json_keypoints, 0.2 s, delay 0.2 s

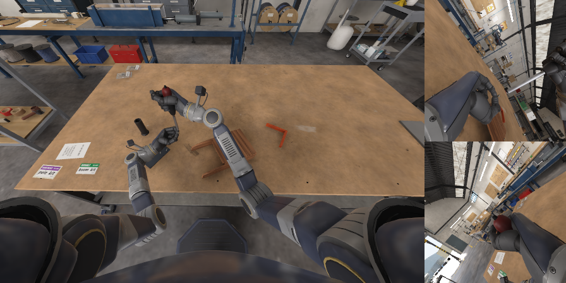R 507 221 373, -23 97 3, 97 23 6, 0, tips 35 65 102, 20 38 68, 6 37 68, -9 32 64, -22 31 61. L 520 153 168, 1 -98 19, -100 -1 0, 0, tips 18 -41 106, 19 -53 107, 6 -45 63, -10 -43 56, -22 -42 51. Base. Head 0 55. Camera 106 1 698, 57 0 -82, 0 -100 0
{"right": {"points": [534.4, 104.0, 369.2, 497.1, 218.5, 372.1, 516.5, 223.1, 373.2], "thumb": [35.0, 65.3, 101.8], "index": [20.5, 38.3, 67.9], "middle": [5.8, 36.7, 67.8], "ring": [-9.2, 32.0, 63.7], "little": [-21.9, 30.7, 61.1]}, "left": {"points": [519.4, 271.1, 144.6, 510.1, 153.3, 167.7, 530.1, 153.4, 167.7], "thumb": [17.6, -40.8, 105.5], "index": [19.0, -53.3, 107.4], "middle": [6.4, -45.0, 62.8], "ring": [-9.8, -43.3, 55.6], "little": [-21.9, -42.0, 51.1]}, "base": [0.0, 0.0, 0.000], "head": [-0.001, 0.958]}

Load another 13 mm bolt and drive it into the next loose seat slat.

{"right": {"points": [533.8, 107.0, 367.7, 496.6, 221.5, 369.9, 516.1, 226.0, 371.1], "thumb": [34.0, 69.6, 99.0], "index": [21.5, 46.3, 54.9], "middle": [4.9, 42.7, 57.8], "ring": [-10.8, 41.1, 54.7], "little": [-23.5, 41.8, 47.3]}, "left": {"points": [519.8, 269.7, 144.5, 509.9, 152.0, 168.2, 529.9, 152.1, 168.2], "thumb": [18.6, -45.5, 103.5], "index": [20.0, -50.0, 105.5], "middle": [6.4, -45.1, 62.8], "ring": [-9.9, -42.8, 55.7], "little": [-21.5, -41.6, 51.8]}}
